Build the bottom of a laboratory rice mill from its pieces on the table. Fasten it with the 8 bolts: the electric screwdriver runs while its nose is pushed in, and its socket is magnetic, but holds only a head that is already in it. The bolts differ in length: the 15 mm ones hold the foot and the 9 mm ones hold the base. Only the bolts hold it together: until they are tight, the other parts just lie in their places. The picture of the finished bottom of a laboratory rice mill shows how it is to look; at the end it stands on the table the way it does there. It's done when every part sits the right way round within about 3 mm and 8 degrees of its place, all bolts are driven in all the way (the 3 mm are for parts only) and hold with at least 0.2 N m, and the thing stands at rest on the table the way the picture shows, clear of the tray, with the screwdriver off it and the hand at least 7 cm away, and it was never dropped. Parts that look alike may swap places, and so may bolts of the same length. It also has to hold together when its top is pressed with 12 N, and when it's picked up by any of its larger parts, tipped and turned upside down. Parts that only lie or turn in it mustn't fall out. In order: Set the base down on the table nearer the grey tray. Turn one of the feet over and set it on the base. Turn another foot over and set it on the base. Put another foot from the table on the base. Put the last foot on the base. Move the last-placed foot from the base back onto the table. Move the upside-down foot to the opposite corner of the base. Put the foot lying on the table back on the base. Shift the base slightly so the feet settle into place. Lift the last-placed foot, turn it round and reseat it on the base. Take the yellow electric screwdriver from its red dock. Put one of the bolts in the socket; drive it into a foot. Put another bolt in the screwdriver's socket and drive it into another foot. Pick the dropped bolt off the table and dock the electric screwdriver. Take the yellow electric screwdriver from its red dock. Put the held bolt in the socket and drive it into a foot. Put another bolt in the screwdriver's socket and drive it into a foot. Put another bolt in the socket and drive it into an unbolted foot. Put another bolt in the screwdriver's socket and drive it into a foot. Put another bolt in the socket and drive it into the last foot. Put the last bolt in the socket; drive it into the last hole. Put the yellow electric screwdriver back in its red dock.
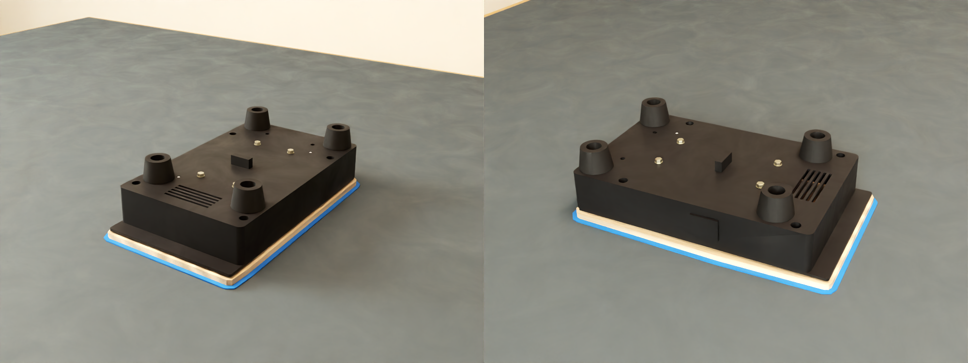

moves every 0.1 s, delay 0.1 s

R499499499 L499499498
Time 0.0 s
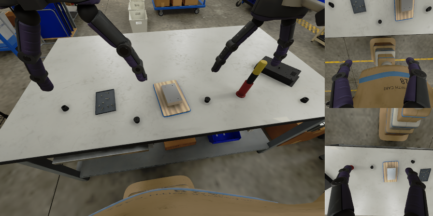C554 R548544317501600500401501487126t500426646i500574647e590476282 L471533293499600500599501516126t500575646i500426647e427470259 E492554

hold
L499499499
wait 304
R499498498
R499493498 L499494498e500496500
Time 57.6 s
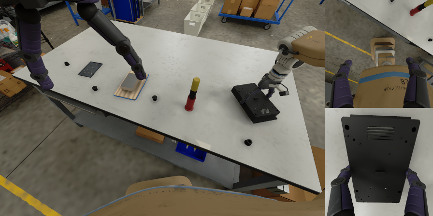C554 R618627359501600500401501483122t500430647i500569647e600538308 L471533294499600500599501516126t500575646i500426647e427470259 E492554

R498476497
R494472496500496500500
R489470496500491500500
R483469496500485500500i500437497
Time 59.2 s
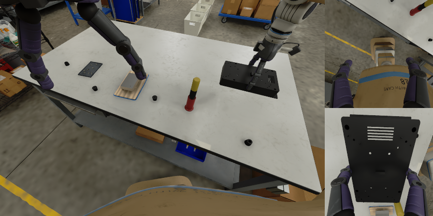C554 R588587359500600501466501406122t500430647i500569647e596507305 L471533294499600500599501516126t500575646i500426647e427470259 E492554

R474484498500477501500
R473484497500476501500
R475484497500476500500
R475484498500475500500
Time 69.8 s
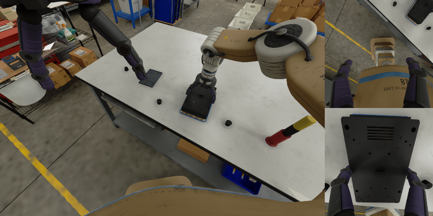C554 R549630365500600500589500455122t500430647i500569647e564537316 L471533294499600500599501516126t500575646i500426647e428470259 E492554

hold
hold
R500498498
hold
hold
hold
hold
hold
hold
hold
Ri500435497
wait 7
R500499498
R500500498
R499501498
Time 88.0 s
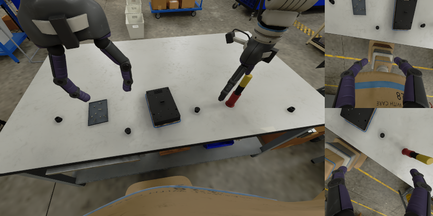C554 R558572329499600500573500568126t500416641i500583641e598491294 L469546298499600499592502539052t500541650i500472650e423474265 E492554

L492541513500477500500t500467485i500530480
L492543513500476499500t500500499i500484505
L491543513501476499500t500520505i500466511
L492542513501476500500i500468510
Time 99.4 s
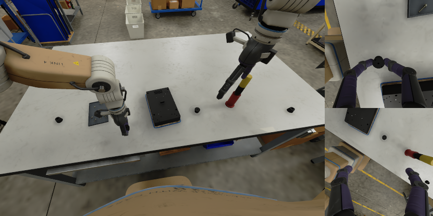C554 R555573329491600498577508563126t500428646i500572646e602493294 L458629320499600499482501598021t500518646i500481646e421528297 E492554

R473500502491519525500t500503500i500487500 L504470501501497491500
R471500502489519526500t500509500i500488500 L507469503501495485500
R470499502488517526500t500510500i500488500 L509469505501493477500
R470499502486517527500t500510500i500488500 L512469506501491471500
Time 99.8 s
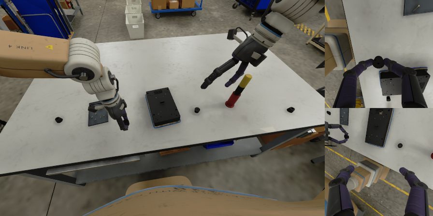C554 R543574331456590493582543538107t500434646i500557647e612505294 L460617321512599501478502597021t500518646i500481646e411522294 E492554

R472499501484516526500t500508500i500488500 L514469506501491469500
R473500502482515526500t500507500i500488500 L515468506500491467500e454519478
R473501503481513526500t500508500i500488500 L515470506499492467500
R471503503479511526500t500509500i500489500 L515470506498492467500
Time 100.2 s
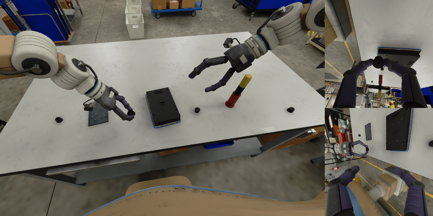C554 R531574332425565489565576506080t500446646i500543647e619521293 L468604324553585506468513594021t500518646i500481646e390527286 E492554

R470504503478510526500t500509500i500495500 L516470507497493466500
R470502502478508525500t500509500i500496500 L515469508497494466500
R470502501478506525500t500509500 L515470507496495466500
R469503500480504523500t500511500 L515470506495495466500
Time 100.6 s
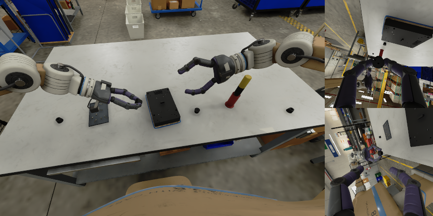C554 R518575334406530486533590472060t500457646i500534647e618538296 L476591328585551511469532589021t500518646i500481646e380540278 E492554

R470502498485503517500t500507499i500488498 L515472506495496468500
R471500496490502511500t500517496i500473492 L512477505496498472500
R472499495495501506500t500501500i500502500 L509484503497499479500
R476499495 L506491501499499487500e506517502
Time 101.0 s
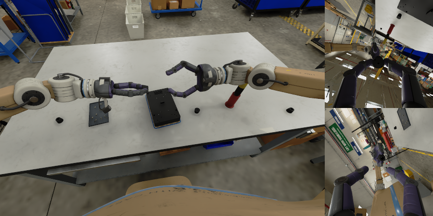C554 R505575334401502486509586450035t500470645i500521644e611553299 L483578331599511513483550585021t500518646i500481646e380555275 E492554

R483498496e490505508 L503496500
R489498498 L501498499500500498500
hold
hold
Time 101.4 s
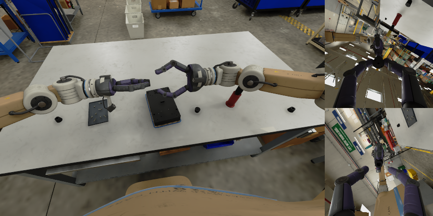C554 R497573333401500486507586449047t500467646i500531646e607554302 L485574332599500514489552584021t500518646i500481646e381557275 E492554

hold
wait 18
R499499498
R497499498
R495499498t500502500i500498500
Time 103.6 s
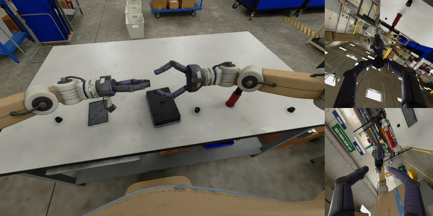C554 R497573333401500487507586449048t500467646i500532646e607554302 L485574332599499514489553584021t500518646i500481646e381558275 E492554

R492499498t500501500i500500501
R489500498500499501500t500501500i500499500
R488499498t500505499i500493499
R488499498t500507499i500490498
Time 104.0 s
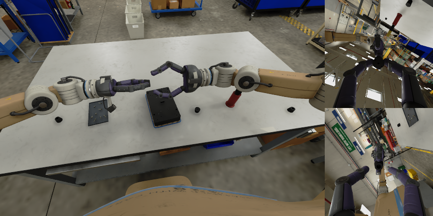C554 R494574333401499486507586449046t500468646i500531647e605555303 L485574332599499514489553584021t500518646i500481646e381558275 E492554

R490499497t500509498i500487497
R493499497t500498501i500503501
R495499497
R497499498t500495501
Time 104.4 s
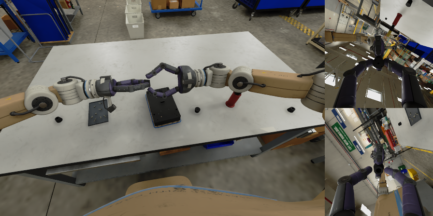C554 R489574332401499485506586449029t500476645i500521645e602556304 L485574332599499514489553584021t500518646i500481646e381558275 E492554

R498499498
hold
hold
Rt500505500i500495500
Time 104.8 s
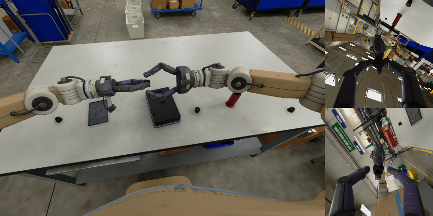C554 R488574332401499486506586449041t500471646i500528647e601556305 L485574332599499514489553584021t500518646i500481646e381558275 E492554

hold
Rt500505500i500495500 Lt500492498
Rt500505500i500495500
Rt500505500i500495500
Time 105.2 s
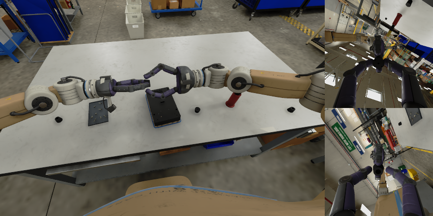C554 R488574332401499486506586449031t500476646i500523647e601556305 L485574332599499514489553584021t500518646i500481646e381558275 E492554

Rt500505500i500495500
Rt500499500i500495500
Rt500499500i500495500
Rt500504499i500497499
Rt500509498i500493497
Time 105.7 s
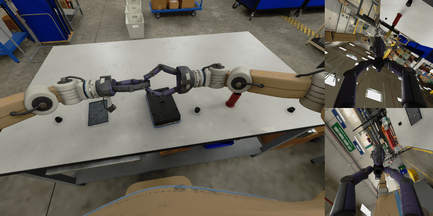C554 R488574332401499486506586449023t500478646i500518647e601556305 L485574332599499514489553584021t500518646i500481646e381558275 E492554

Rt500512496i500489495 Lt500491497
Ri500488495
Ri500487496 Lt500494498i500509497
Lt500498499i500503499
Rt500509497i500487495 Lt500501500i500499500
Lt500503500i500497500
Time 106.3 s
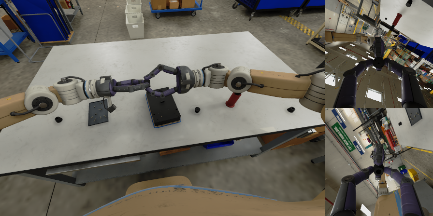C554 R488574332401499486506586449020t500481646i500518647e601556305 L485574332599499513489553584021t500519646i500481646e381558275 E492554

Lt500506500i500495500
Lt500513500i500487500
Lt500510499i500491500
hold
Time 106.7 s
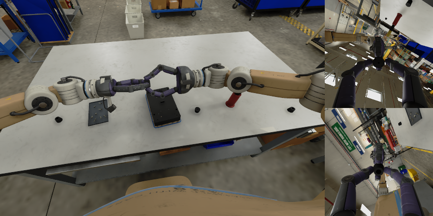C554 R488574332401499486506586449020t500481646i500518646e601556305 L485574332599499514489553584035t500526647i500475646e381558275 E492554

Lt500501500
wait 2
L497498498
L493498497
L486499496
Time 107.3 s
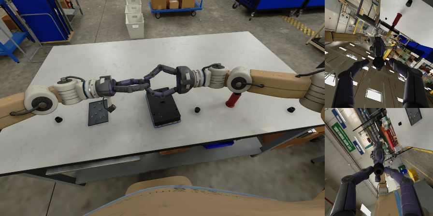C554 R488574332401499486506586449020t500481646i500518646e601556305 L484574331599499514489553584046t500532646i500469646e381558274 E492554

L480499496
L479499495
L482499495
L490498497
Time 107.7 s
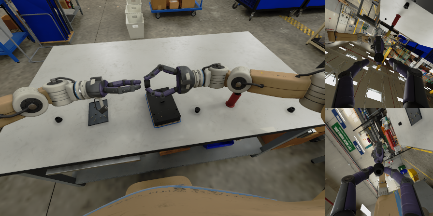C554 R488574332401499486506586449020t500481646i500518646e601556305 L477574330599500514488553584046t500532646i500469646e377557271 E492554

hold
hold
L501499499
hold
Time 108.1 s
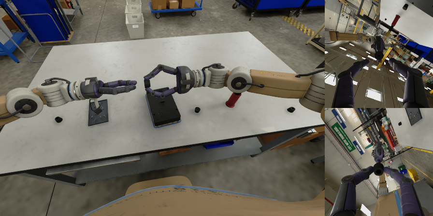C554 R488574332401499486506586449020t500481646i500518646e601556305 L474574330599499514489553584046t500532646i500469646e375556269 E492554

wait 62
R501499499499500499500 L498499498
R502501499495501496500 L491499497
R504503500490501492500 L481498496500500501500
R507506500484502487500 L470498494500500504500
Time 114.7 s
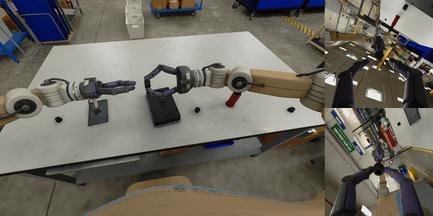C554 R489574332401501486508584446020t500481646i500518646e602555304 L472574329599499514489553584046t500532646i500469646e375556268 E492554

R508508501479503483500 L464497491500501510500
R510510501476505481500 L462496487500501519500
R511510501476506480500 L463495485500501526500
R511511500476508480500 L466494485500502531500
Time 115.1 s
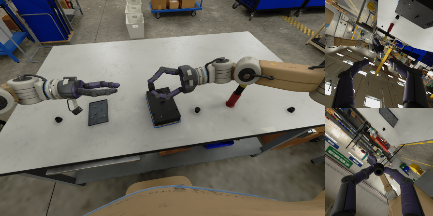C554 R492579333403519488522561423020t500481646i500518646e605550305 L458574326598514513481550584046t500532646i500469646e367547261 E492554

R510511501476510479500 L468494485500503534500
R510512502477511480500 L469495485499504535500
R510512501477512480500 L468496486499504536500
R510512501478514480500e491482507 L469496486498504536500e515453511
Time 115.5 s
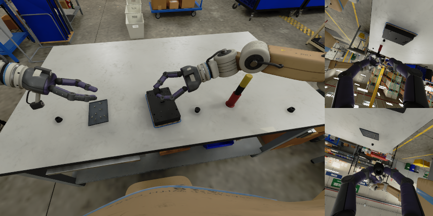C554 R497585334410543490522523405020t500481646i500518646e604544306 L443574320582556511463537585046t500532646i500469646e364528258 E492554

R510511501480516480500 L470496485498505535500
R510511501480518480500 L468495484497505536500
R510511500481519481500 L469495484497506535500e529454515
R510512501482520481500 L470496486497506534500e535450512
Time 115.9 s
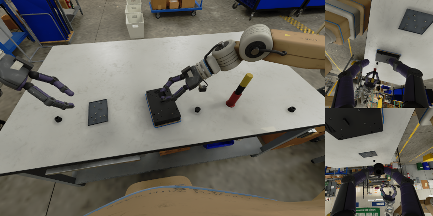C554 R501591335424564492500487401020t500481646i500518646e601537309 L428572314545589506454518587046t500532646i500469646e370510261 E492554

R509512500483521481500 L474497487496505530500e537454510
R509511500485522481500 L481498491497503522500e531467508
R509511501486524481500 L488498495498502514500
R509511501488525482500 L494499497499501507500
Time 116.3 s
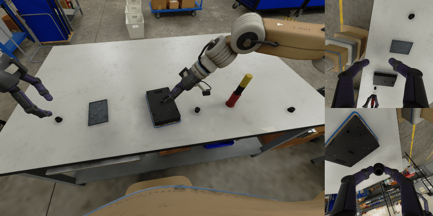C554 R506598336442581495463468413020t500481646i500518646e594533312 L415572309507600500456503590046t500532646i500469646e382493263 E492554

R508512500490525483500
R508512501491526483500
R508512501492527483500
R508512501494528483500e468494505
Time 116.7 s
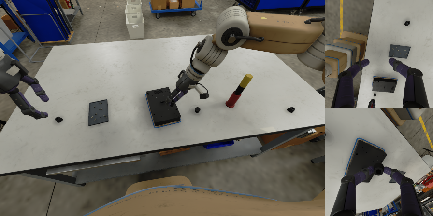C554 R510604337463593498426469440020t500481646i500518646e584530315 L414573309501600499457501590046t500532646i500469646e385492264 E492554

R509513500495528483500e467488503 Le504498500
R509513500497528484500e465484501
R509513500499526485500e466488500 L501498498
R507513500500521488500
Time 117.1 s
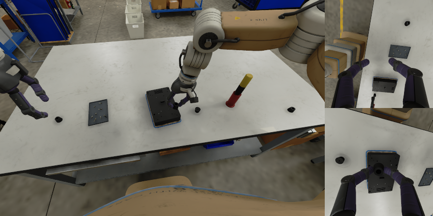C554 R514610337487599501403487478020t500481646i500518646e571526316 L414572309501600499457501590046t500532646i500469646e386490264 E492554

R506517500500515492500e477502499
R504517500500508496500
R502516499501503498500
R502516498
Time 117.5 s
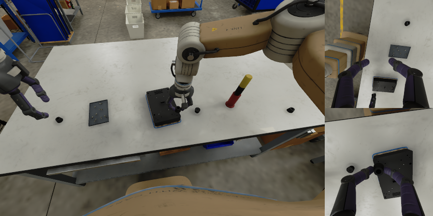C554 R517618338500600502400500502020t500481646i500518646e562526316 L414573309501600499457501590046t500532646i500469646e386491264 E492554

R502514498
R501511499
R501507499
hold
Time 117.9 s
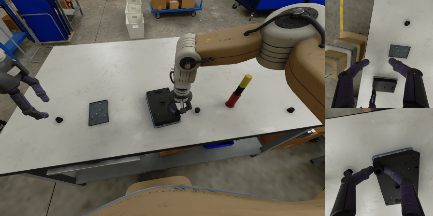C554 R517625338501600503400501502020t500481646i500518646e561531316 L414573309501600499457501590046t500532646i500469646e385491264 E492554

hold
hold
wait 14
Rt500508498i500489496
R500501499500501500500t500507498i500490496
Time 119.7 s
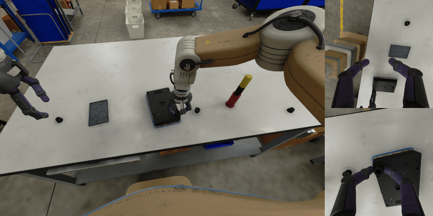C554 R517625338501600503400501502020t500481646i500518646e561531316 L414573309501600499457501590046t500532646i500469646e385491264 E492554

R500503499t500506498i500491497
R500503499t500506498i500492497
R500502499
R500501499
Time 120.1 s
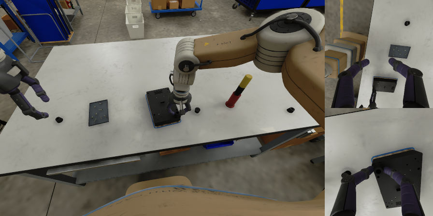C554 R517627338501600503400501503021t500481646i500518646e560532316 L414573309501600499457501590046t500532646i500469646e385491264 E492554

R501501499t500505499i500492498
R501501498i500493498
R501499499
Rt500505498
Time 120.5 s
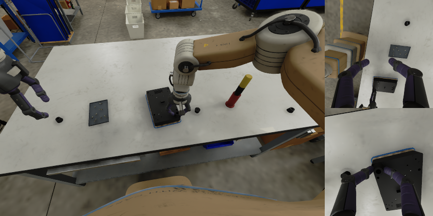C554 R517628338501600503400501503021t500480646i500518646e560533316 L414573309501600499457501590046t500532646i500469646e385491264 E492554

hold
Rt500504499
hold
R501498499
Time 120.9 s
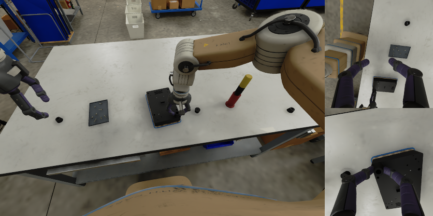C554 R517627338501600503400501503016t500483646i500516646e560533316 L414573309501600499457501590046t500532646i500469646e385491264 E492554

Ri500495499
hold
hold
Rt500504499i500494498
